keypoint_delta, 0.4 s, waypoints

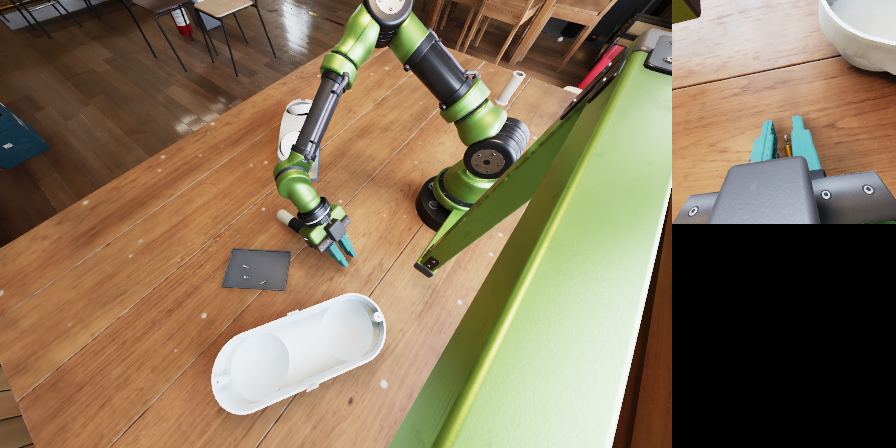R 23 496 180, 47 79 -40, -65 0 -76, 20. Camera 527, 0 88 47, 100 0 0

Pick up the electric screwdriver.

R498496502500499500500499500
